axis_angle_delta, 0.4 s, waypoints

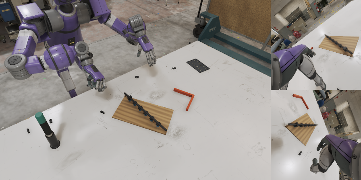R 521 -88 907, 17 -39 -91, 90 44 -2, 19, tips 17 23 106, 17 71 108, 6 44 74, -10 41 66. L 500 261 948, 0 0 -100, -100 0 0, 96, tips 15 12 123, 21 -106 124, 4 -106 125, -13 -107 122. Base. Camera 1214 -354 1596, -57 44 -69, 61 80 1

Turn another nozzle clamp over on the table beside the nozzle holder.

right position: 4.2 -0.8 -9.8; rotation: -0.89 -0.45 -0.05 28.9; gripper: 1.9; thumb: 0.0 0.1 0.0; middle: 0.0 0.0 0.0; ring: 0.0 0.0 0.0
left position: 0.0 0.0 0.0; rotation: -0.98 -0.08 -0.18 0.1
base: 0.0 0.0 0.0
